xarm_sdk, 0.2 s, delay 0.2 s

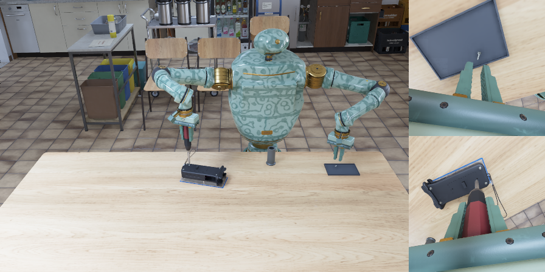R 452 -400 222, -2 1 -100, -44 -90 0, 30. L 377 318 50, 0 -1 -100, -60 -80 1, 15. Base. Camera 1987 -254 1078, -87 -4 -48, -2 100 -4
right.set_servo_cartesian([452.0, -399.8, 221.8, 180.0, 1.4, -25.9])
right.set_gripper_position(228)
left.set_servo_cartesian([377.3, 317.8, 49.9, 179.7, -0.1, -37.1])
left.set_gripper_position(114)
base.move(0.0, 0.0, 0.0)

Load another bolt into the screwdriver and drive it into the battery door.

right.set_servo_cartesian([452.5, -402.8, 213.8, 180.0, 1.5, -25.9])
right.set_gripper_position(0)
left.set_servo_cartesian([377.2, 317.9, 49.9, 179.6, -0.1, -37.1])
base.move(0.0, 0.1, 0.0)
